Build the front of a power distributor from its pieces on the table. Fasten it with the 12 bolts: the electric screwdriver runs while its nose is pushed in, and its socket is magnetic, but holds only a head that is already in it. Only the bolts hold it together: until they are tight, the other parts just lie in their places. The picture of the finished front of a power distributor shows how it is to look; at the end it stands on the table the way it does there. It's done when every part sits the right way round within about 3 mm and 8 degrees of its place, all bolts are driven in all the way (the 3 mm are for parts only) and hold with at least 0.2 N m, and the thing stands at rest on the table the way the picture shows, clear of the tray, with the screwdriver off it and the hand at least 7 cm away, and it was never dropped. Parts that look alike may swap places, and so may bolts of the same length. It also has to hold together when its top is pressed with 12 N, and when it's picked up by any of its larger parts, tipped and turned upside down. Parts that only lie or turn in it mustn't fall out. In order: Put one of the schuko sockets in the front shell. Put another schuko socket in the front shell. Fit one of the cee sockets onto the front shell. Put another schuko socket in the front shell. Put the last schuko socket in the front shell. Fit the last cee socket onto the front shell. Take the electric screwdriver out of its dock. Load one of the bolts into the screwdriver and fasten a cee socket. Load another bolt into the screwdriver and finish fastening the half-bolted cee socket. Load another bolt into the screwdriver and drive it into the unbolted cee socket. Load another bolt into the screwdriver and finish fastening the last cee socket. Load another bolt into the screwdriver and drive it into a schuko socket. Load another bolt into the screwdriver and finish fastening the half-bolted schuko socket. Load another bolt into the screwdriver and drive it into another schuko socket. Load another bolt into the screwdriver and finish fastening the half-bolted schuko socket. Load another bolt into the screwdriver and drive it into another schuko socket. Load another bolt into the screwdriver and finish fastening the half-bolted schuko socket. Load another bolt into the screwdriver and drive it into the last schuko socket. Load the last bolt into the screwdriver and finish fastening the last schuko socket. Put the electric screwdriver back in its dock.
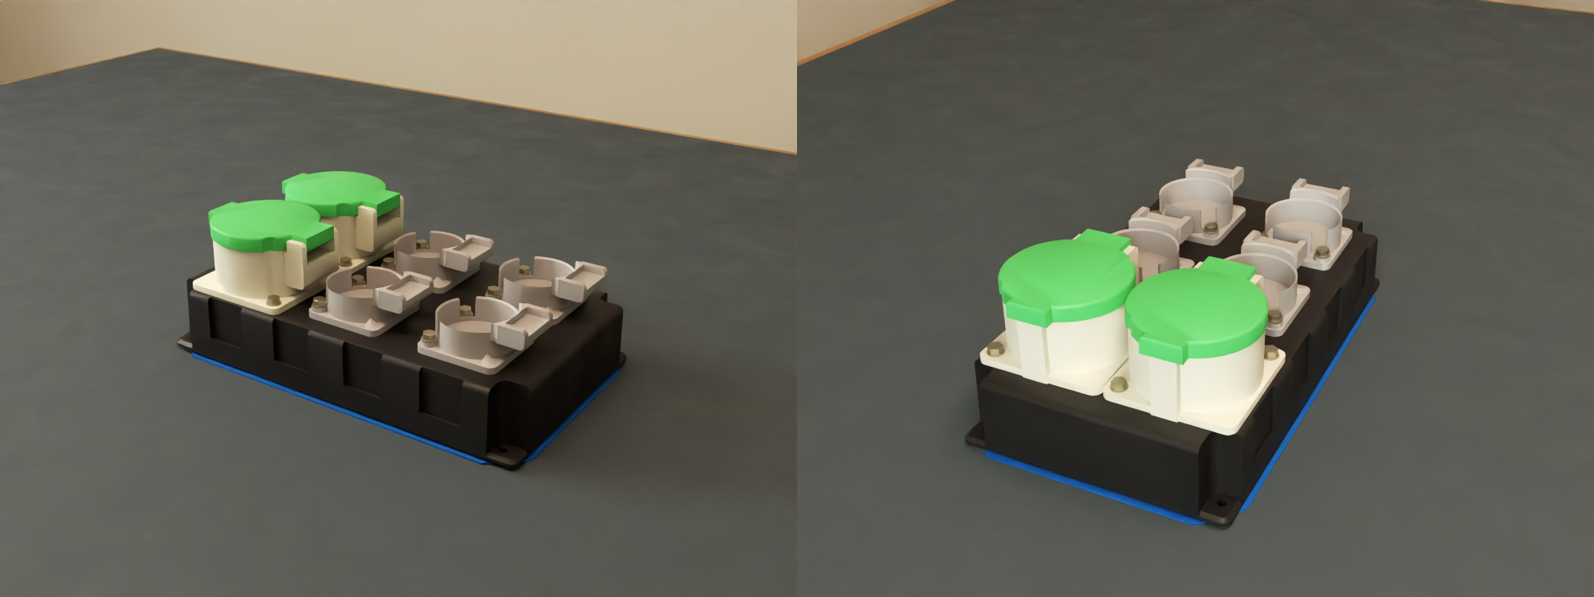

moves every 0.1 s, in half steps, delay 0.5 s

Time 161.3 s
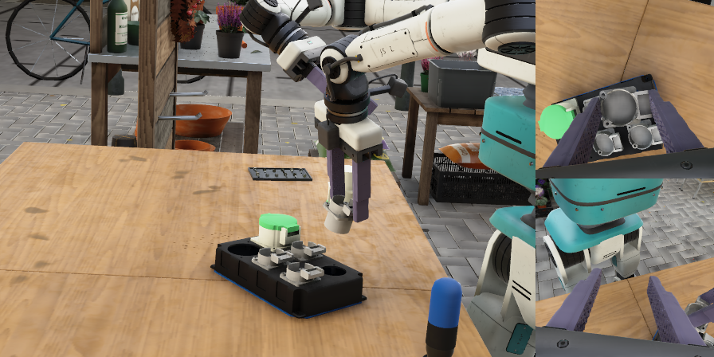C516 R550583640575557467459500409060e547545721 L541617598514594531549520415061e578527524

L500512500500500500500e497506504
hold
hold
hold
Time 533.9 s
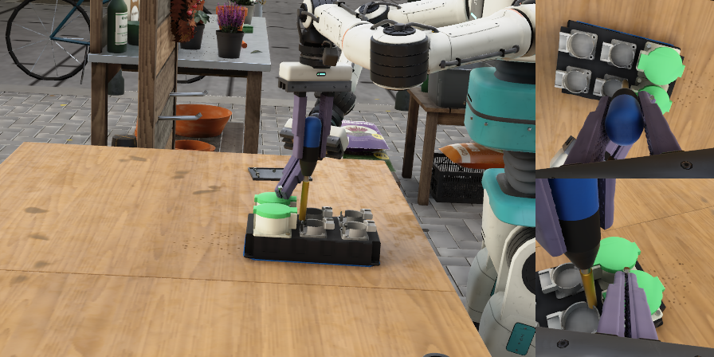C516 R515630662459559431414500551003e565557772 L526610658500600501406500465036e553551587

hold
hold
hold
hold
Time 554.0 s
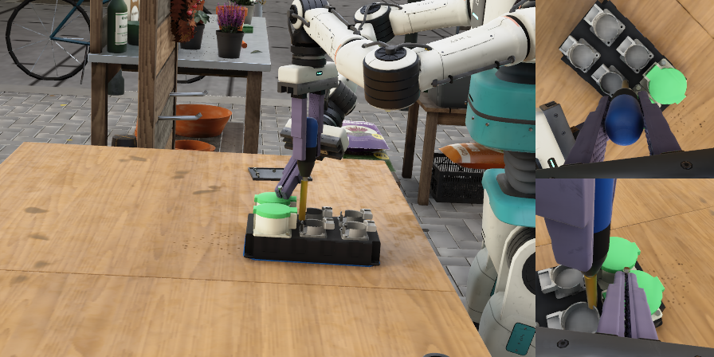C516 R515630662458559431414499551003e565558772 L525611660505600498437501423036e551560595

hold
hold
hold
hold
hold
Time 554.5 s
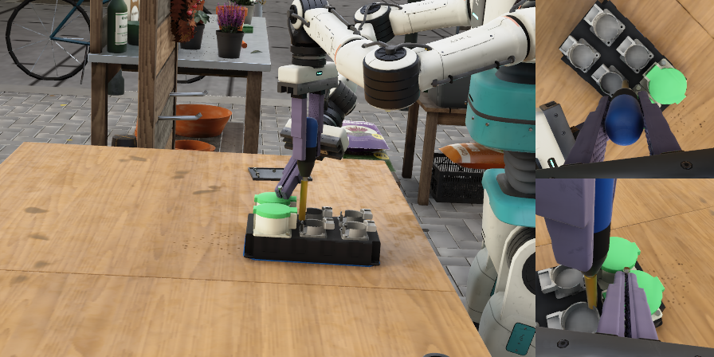C516 R515630662458559431414499551003e565558772 L525611660505600498437501423036e551560595

hold
hold
hold
hold
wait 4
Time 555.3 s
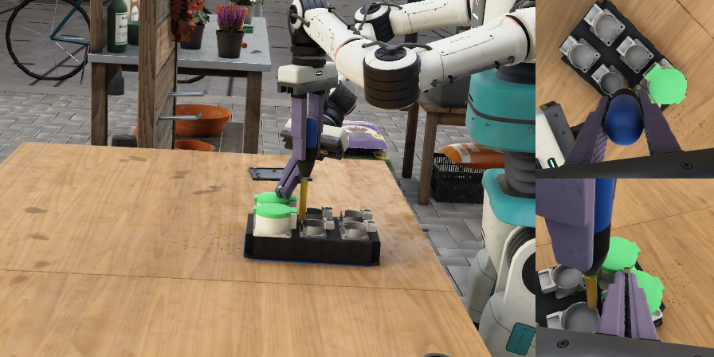C516 R515630662458559431414499551003e565558772 L525611660505600498437501423036e551560595

hold
hold
hold
hold
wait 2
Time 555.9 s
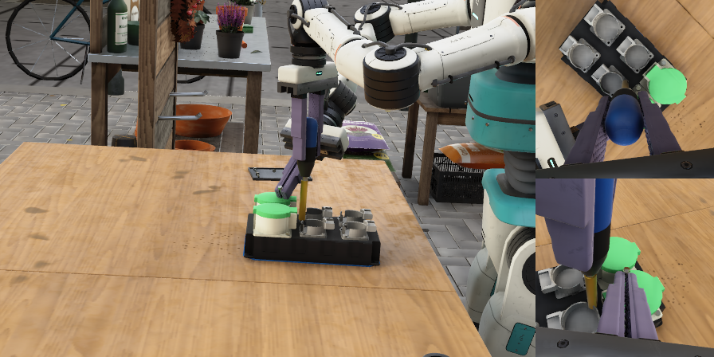C516 R515630662458559431414499551003e565558772 L525611660505600498437501423036e551560595

hold
hold
hold
hold
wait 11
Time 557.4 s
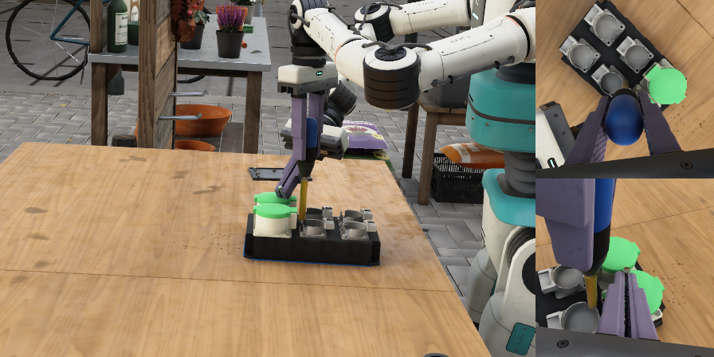C516 R515630662458559431414499551003e565558772 L525611660505600498437501423036e551560595

hold
hold
hold
hold
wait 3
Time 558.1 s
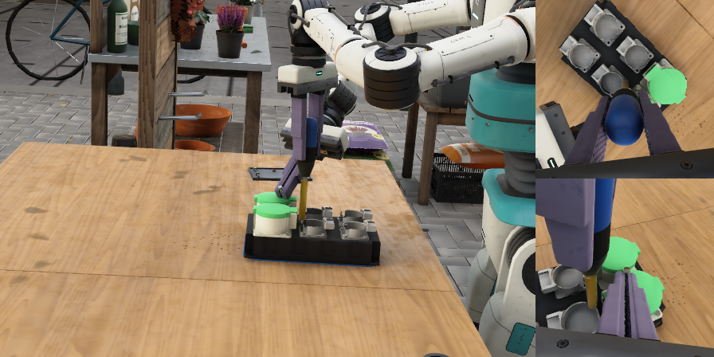C516 R515630662458559431414499551003e565558772 L525611660505600498437501423036e551560595

hold
hold
hold
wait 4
L499522503
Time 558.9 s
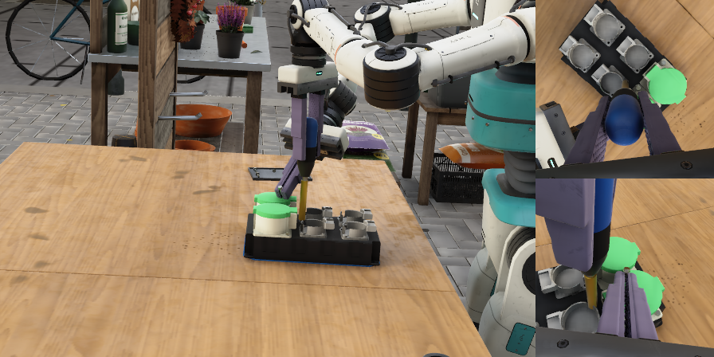C516 R515630662458559431414499551003e565558772 L525611660505600498437501423036e551560595

hold
hold
hold
hold
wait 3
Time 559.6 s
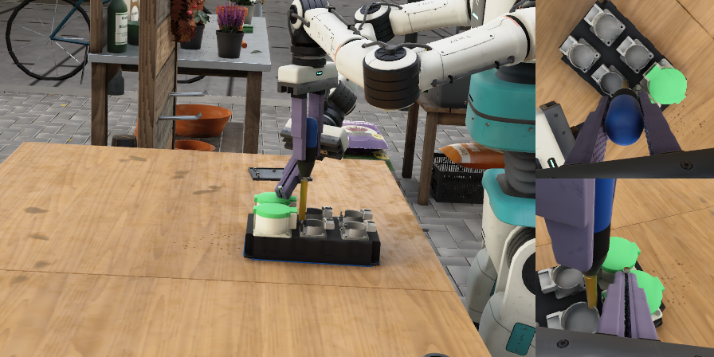C516 R515630662458559431414499551003e565558772 L525611660505600497437501423036e551560595

hold
hold
hold
hold
L497520504498502496500
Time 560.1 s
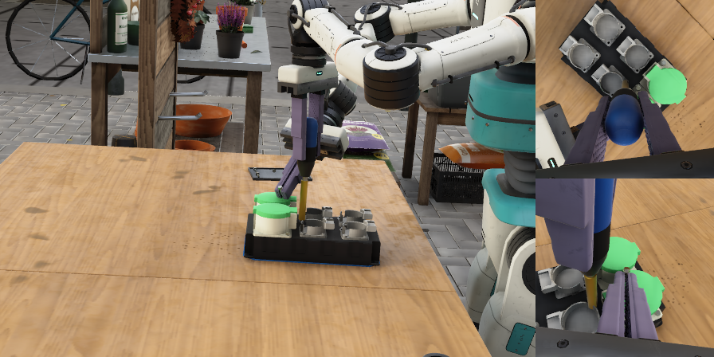C516 R515630662458559431414499551003e565558772 L525611660505600497437501423036e551560595

L497518504496510496500e495490507
L497514504496518496500e491474504
L499510503496524497500e493470499
L500508500499528498500e494476496
L499508498499528498500
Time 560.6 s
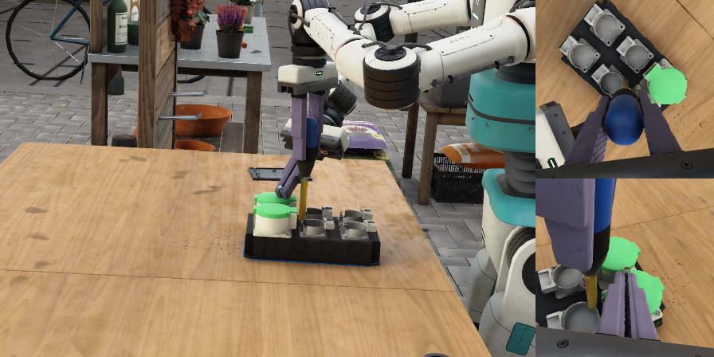C516 R515630662458559431414499551003e565558772 L525611660505600497437501423036e551560595

L501508497500528500500
L501506497501528502500
L500504496501528502500
L500502496501526502500
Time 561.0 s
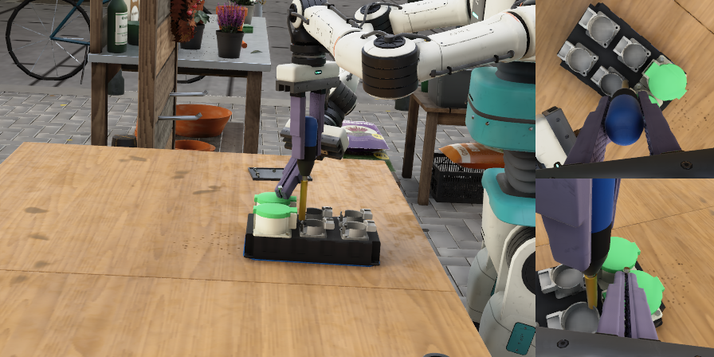C516 R515630662459559431414499551003e566558772 L525610660505600496428501430036e550555595

L500500496501522502500
L500498496501518502500
L499498498500514500500
L499496498
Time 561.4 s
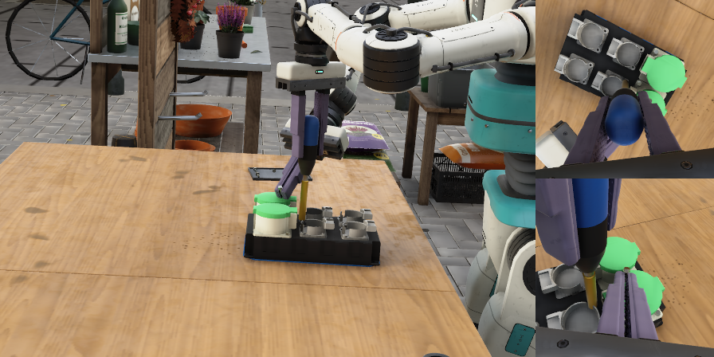C516 R515630662459559431414500551003e565558772 L525610660502600497415501447036e550553592

hold
hold
hold
hold
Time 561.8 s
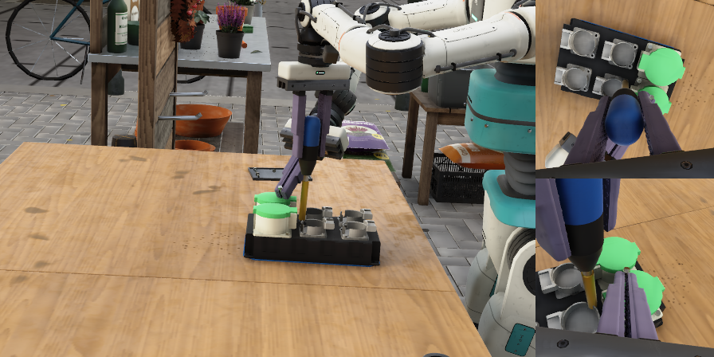C516 R515630662459559431414500551003e565558772 L526610659500600499408500462036e551553590

hold
L497496499499500498500
hold
hold
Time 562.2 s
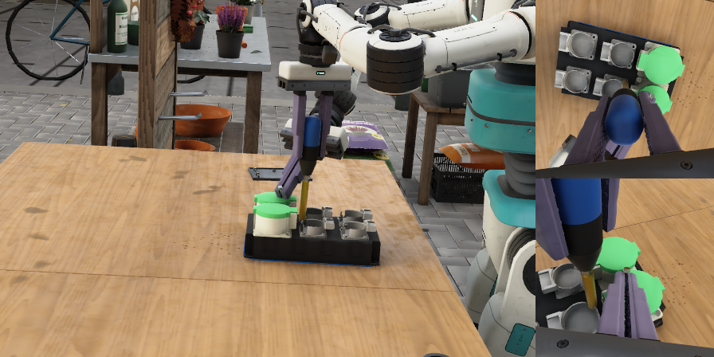C516 R515630662459559431414500551003e565558772 L526610659500600499406499465036e552553590

hold
hold
hold
hold
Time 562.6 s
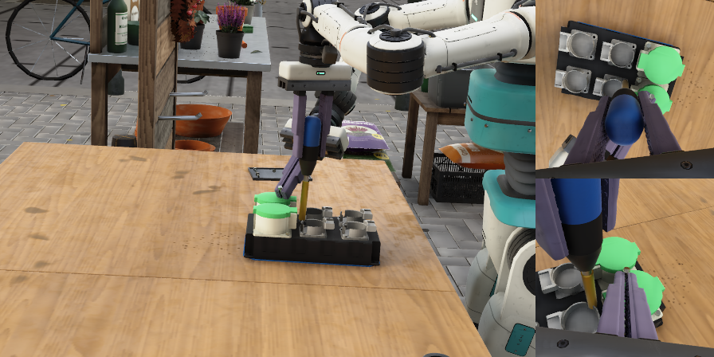C516 R515630662459559431414500551003e565558772 L526610659500600499406499465036e552553590

hold
hold
hold
hold
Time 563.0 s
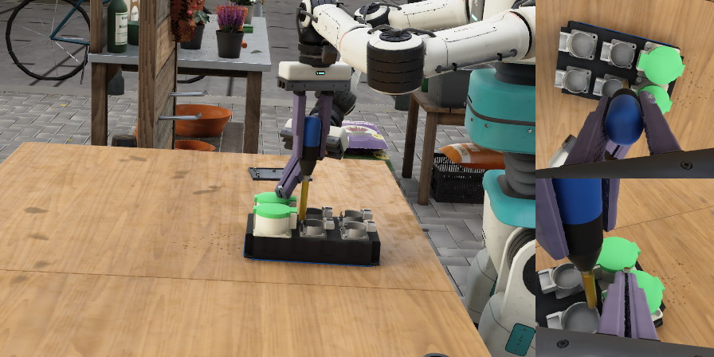C516 R515630662459559431414500551003e565558772 L526610659500600499406500465036e552553590

hold
hold
hold
hold
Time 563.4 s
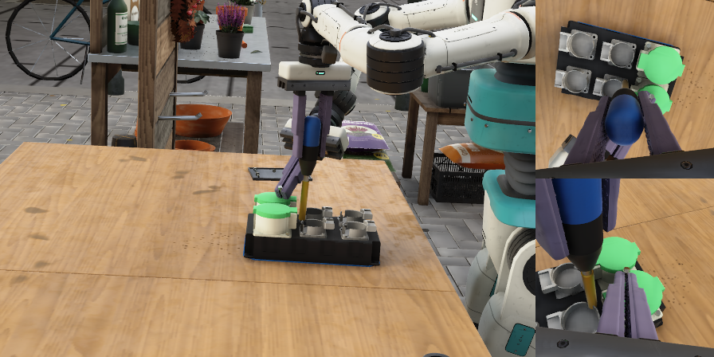C516 R515630662459559431414500551003e565558772 L525610659500600499406500465036e552553590

hold
hold
hold
hold
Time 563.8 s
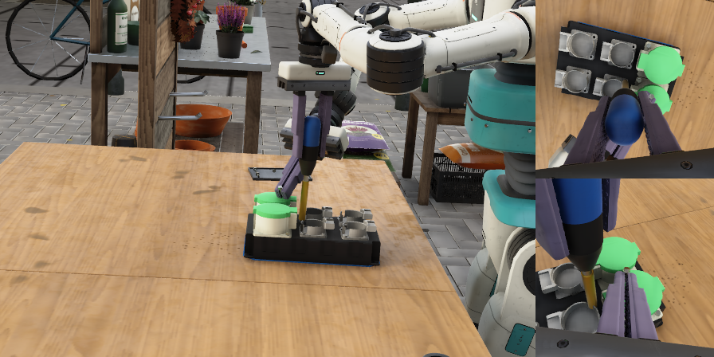C516 R515630662459559431414500551003e565558772 L525610659500600499406500465036e552553590

hold
hold
hold
hold
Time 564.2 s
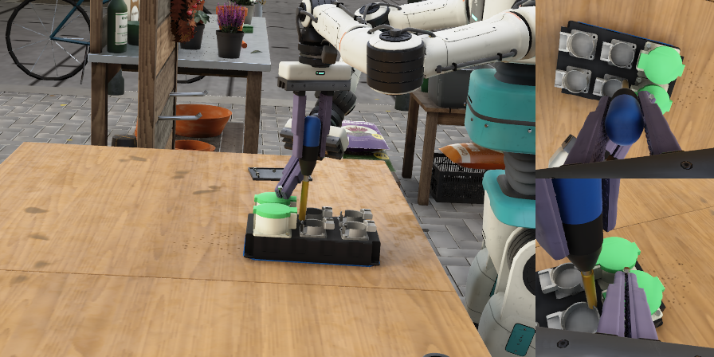C516 R515630662459559431414500551003e565558772 L525610659500600499406500465036e552553590

hold
hold
hold
hold
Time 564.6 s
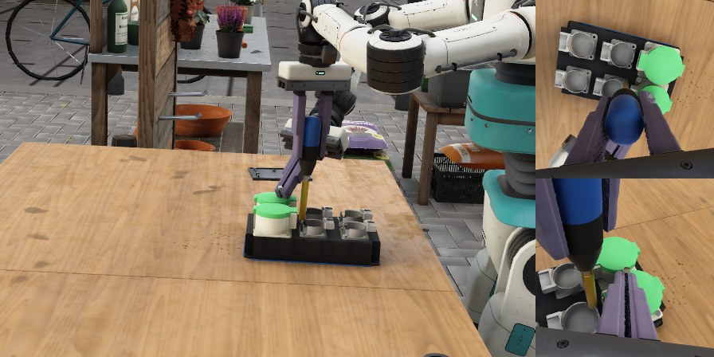C516 R515630662459559431414500551003e565558772 L525610659500600499406499465036e552553590

hold
hold
hold
hold
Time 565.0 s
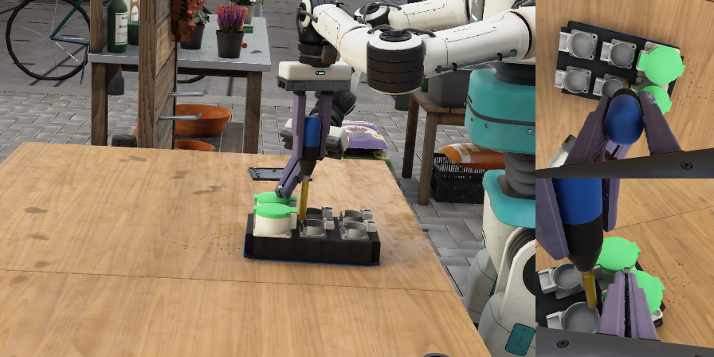C516 R515630662459559431414500551003e565558772 L526610659500600499406500465036e552553590

hold
hold
hold
hold
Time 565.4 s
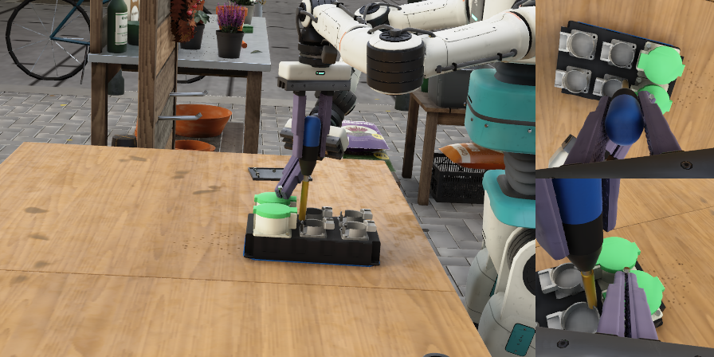C516 R515630662459559431414500551003e565558772 L525610659500600499406499465036e552553590

hold
hold
hold
hold
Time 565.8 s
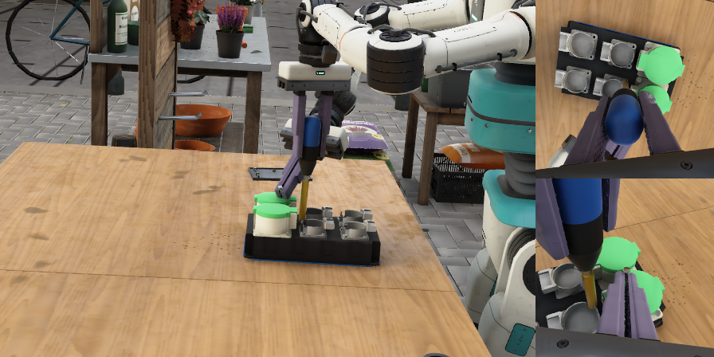C516 R515630662459559431414500551003e565558772 L526610659500600499406499465036e552553590

hold
hold
hold
hold
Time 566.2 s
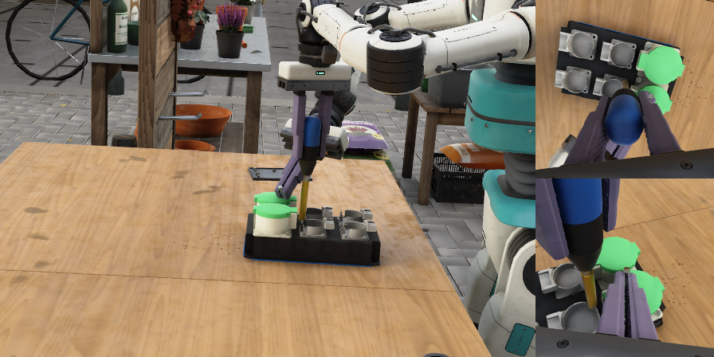C516 R515630662459559431414500551003e565558772 L526610659500600499406499465036e552553590

hold
hold
hold
hold
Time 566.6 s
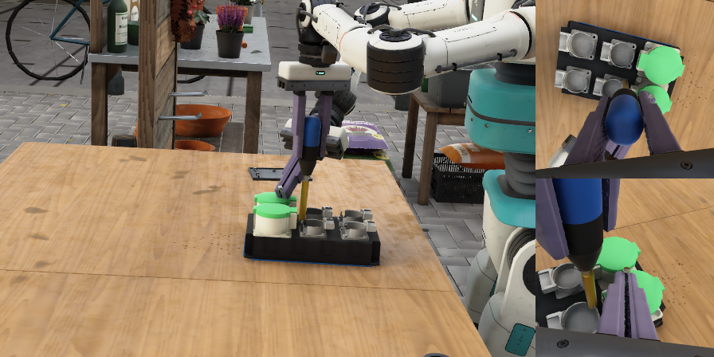C516 R515630662459559431414500551003e565558772 L525610659500600499406500465036e552553590

hold
hold
hold
hold
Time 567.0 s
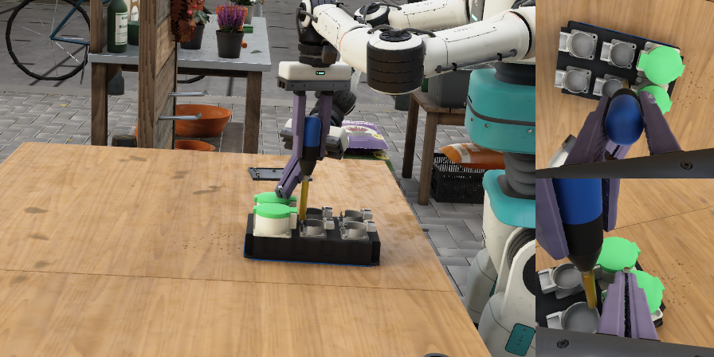C516 R515630662459559431414500551003e565558772 L526610659500600499406499465036e552553590

hold
hold
hold
hold
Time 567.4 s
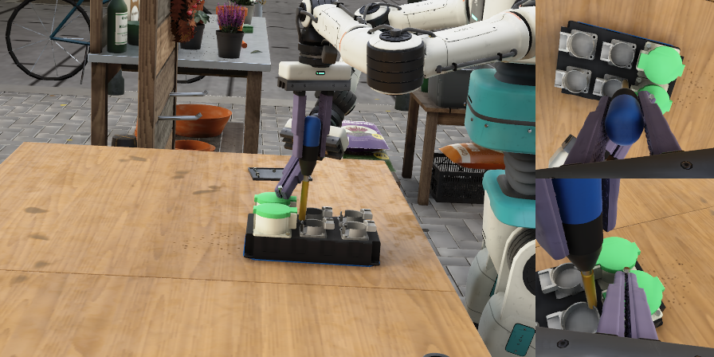C516 R515630662459559431414500551003e565558772 L526610659500600499406499465036e552553590

hold
hold
hold
hold
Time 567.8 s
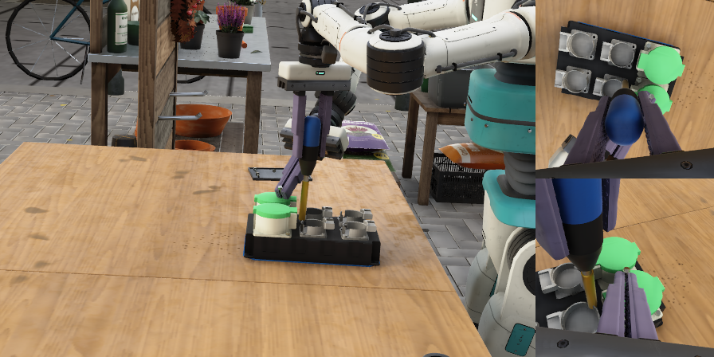C516 R515630662459559431414500551003e565558772 L525610659500600499406500465036e552553590

hold
hold
hold
hold
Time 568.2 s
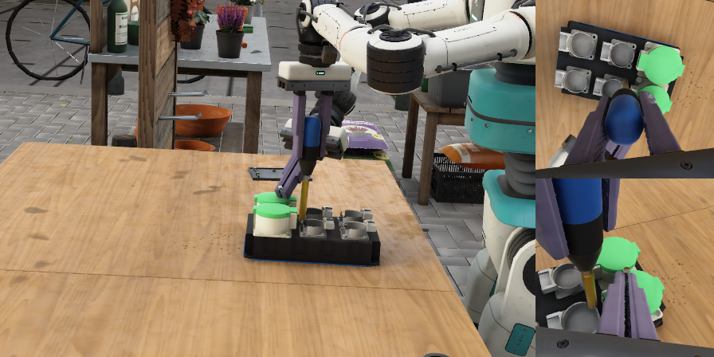C516 R515630662459559431414500551003e565558772 L526610659500600499406499465036e552553590

hold
hold
hold
hold
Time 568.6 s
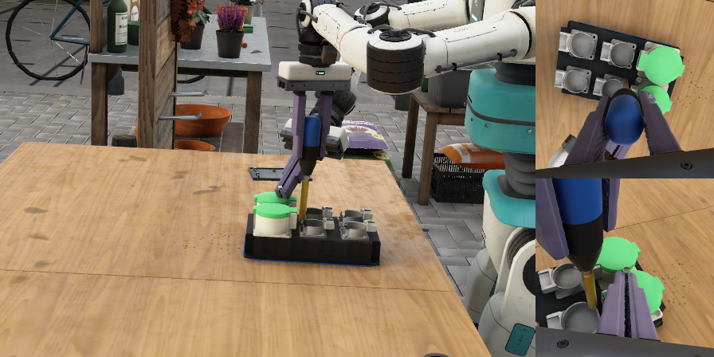C516 R515630662459559431414500551003e565558772 L525610659500600499406500465036e552553590

hold
hold
hold
hold
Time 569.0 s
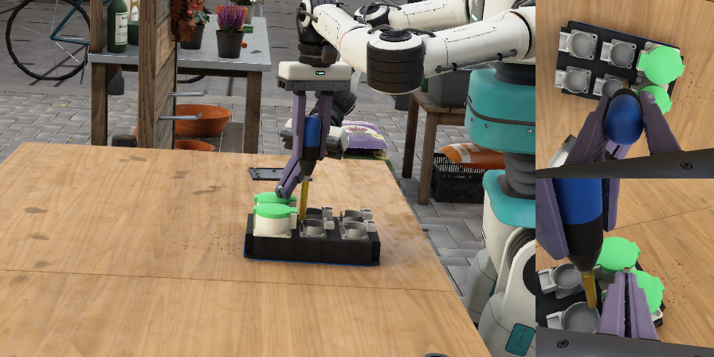C516 R515630662459559431414500551003e565558772 L526610659500600499406499465036e552553590

hold
hold
hold
hold
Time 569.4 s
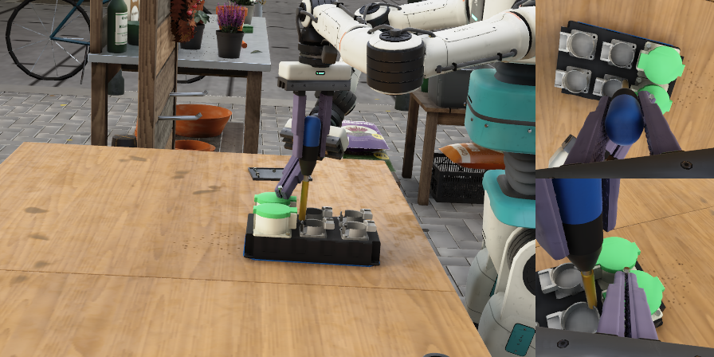C516 R515630662459559431414500551003e565558772 L526610659500600499406500465036e552553590

L499496498
L500498496502500499500
L500500496503500501500
L501502497
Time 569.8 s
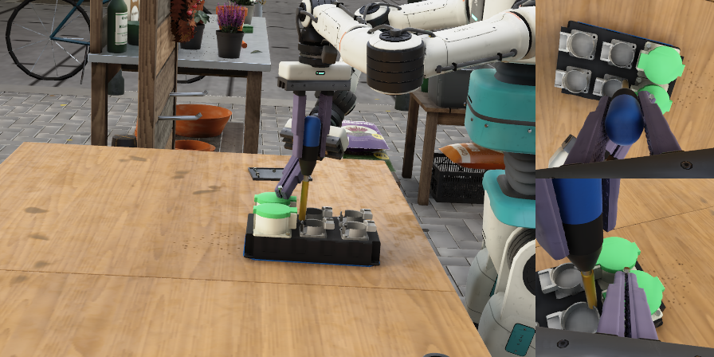C516 R515630662459559431414500551003e565558772 L526610659500600499406499465036e552553590

L499502498
hold
hold
hold
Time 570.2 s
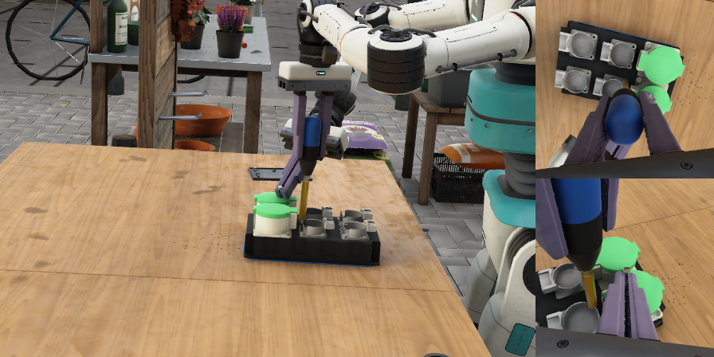C516 R515630662459559431414500551003e565558772 L526610659499600500406499465036e552553589

hold
hold
hold
hold
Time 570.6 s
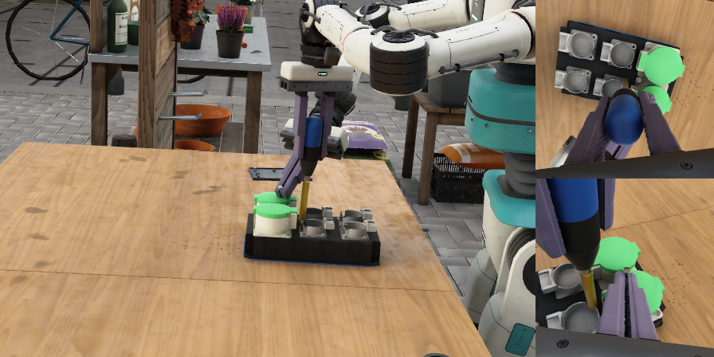C516 R515630662459559431414500551003e565558772 L526610659499600500406499465036e552553588

hold
hold
hold
hold
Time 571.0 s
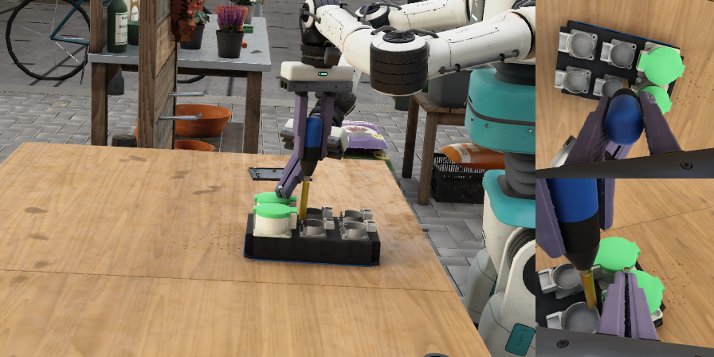C516 R515630662459559431414500551003e565558772 L526610659499600501406499465036e553553588

hold
hold
hold
hold
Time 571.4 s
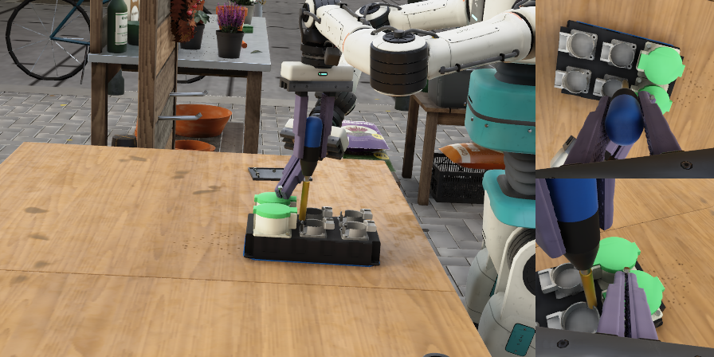C516 R515630662459559431414500551003e565558772 L526610659498600501406499465036e553553588

hold
hold
hold
hold
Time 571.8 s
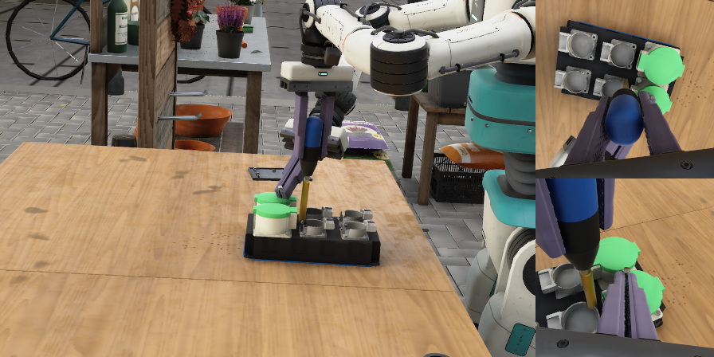C516 R515630662459559431414500551003e565558772 L526610659498600501406499465036e553553588

hold
R506542508
R507538510
R508528512
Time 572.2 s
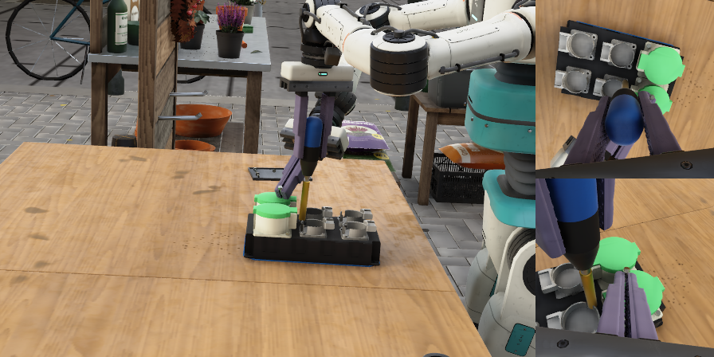C516 R515630662459559431414500551003e565558772 L526610659498600501406499465036e553553588

R510516515
R516500523
R517486530
R511470539503498501500
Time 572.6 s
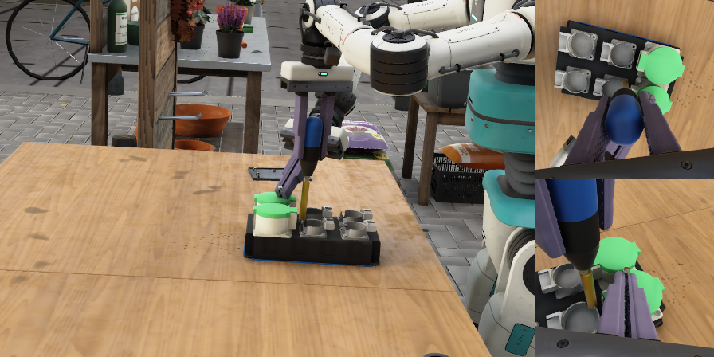C516 R515630662459559431414500551003e565558772 L526610659498600501406499465036e553553588

R502468553504498500500
R488474566511496499500
R473482576515492499500
R461488584517492498500
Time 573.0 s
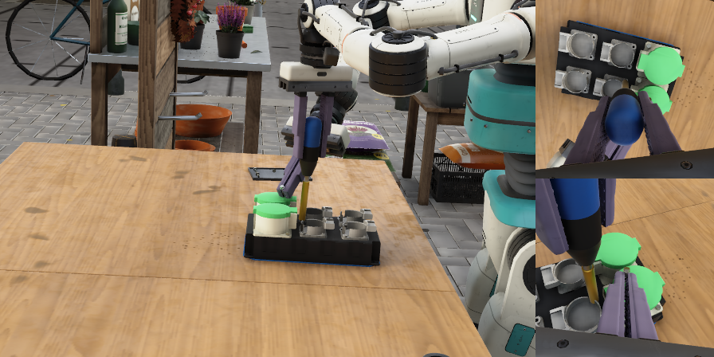C516 R516630664460563433414500552003e565554773 L526610659499600501406500465036e553553588

R458490587519492497500
R465492573517494498500
R477496549513496500500e500452473
R487502533509496500500e503488501
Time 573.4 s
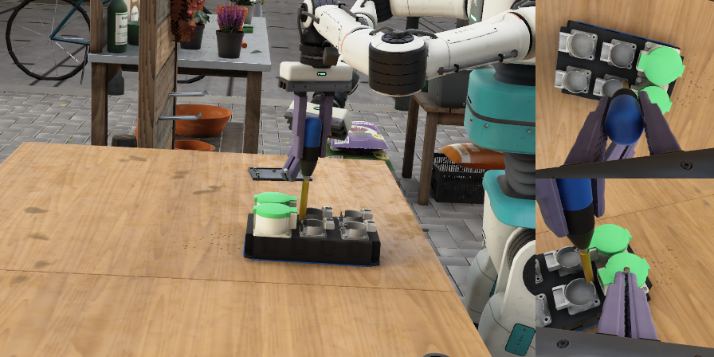C516 R517624676461565435413498550003e566542780 L526610659499600501406500465036e553553588

R487502533507498501500e504500512
R490502529506498499500e505502511
R489500528506496499500
R486502540510496497500e504500513
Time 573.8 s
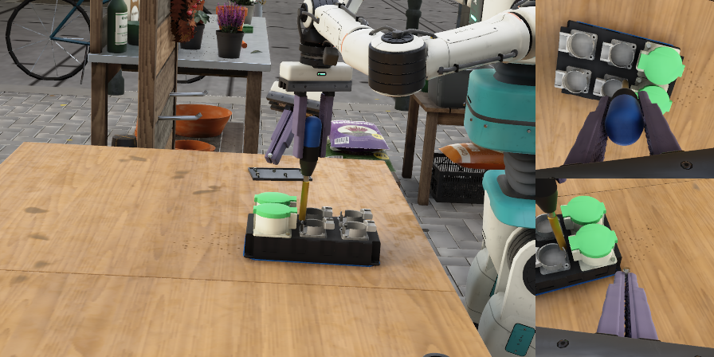C516 R509621693465573441411493544003e566517771 L526610659499600501406500465036e552553588

R478502569517492498500
R475508593521490498500e512506528
R476510601521488498500
R479512602522486496500e512522534
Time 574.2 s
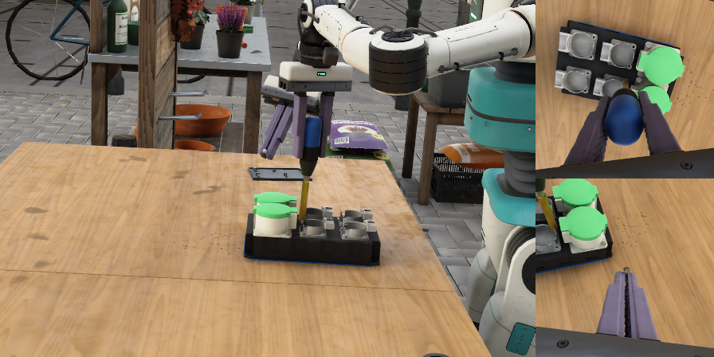C516 R506621700466576445410490542003e567515773 L526610659499600501406500465036e553553588

R483514600524486495500e511530535
R486520603524486495500e510536533
R489522604522486496500e510540529
R493526604524484495500e509544527
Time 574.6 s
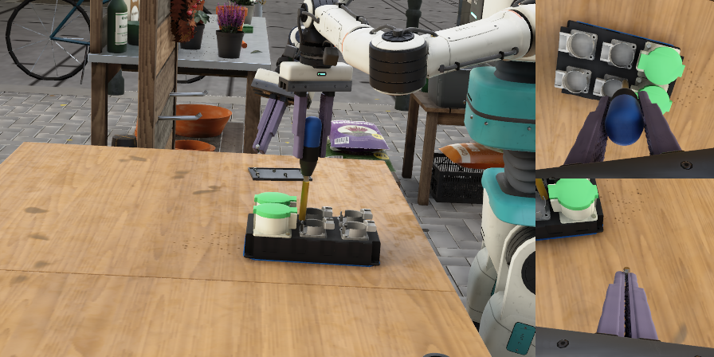C516 R502622714471582452407487535003e568516777 L526610659499600501406500465036e553553588

R497530602524484495500e507548523
R501534602524484495500e506548517
R509540600523484493500e505548511
R512540597522484491500e504544507 Le499496503
